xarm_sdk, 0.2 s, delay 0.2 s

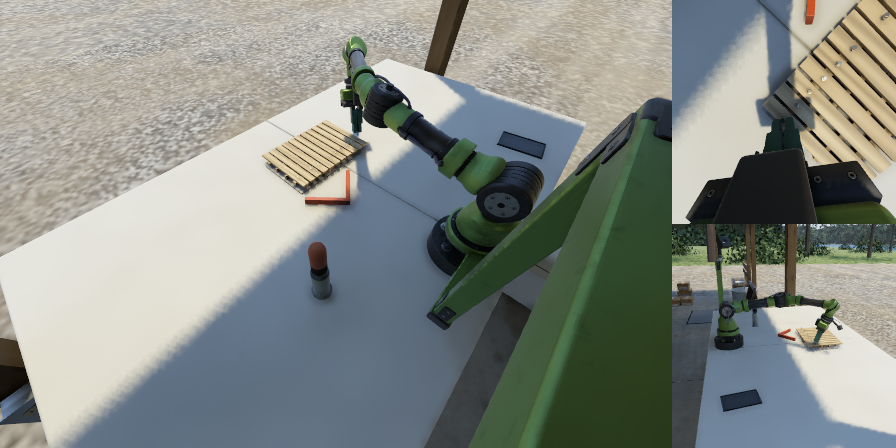R 487 -171 822, -29 20 -94, 60 80 -2, 6. Camera 29 445 1297, 40 -44 -80, -74 -67 0
arm.set_servo_cartesian([486.7, -171.0, 821.9, -179.1, -20.3, 142.6])
arm.set_gripper_position(55)

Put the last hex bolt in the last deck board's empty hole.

arm.set_servo_cartesian([487.1, -171.0, 819.9, -179.1, -20.2, 142.8])
arm.set_gripper_position(3)
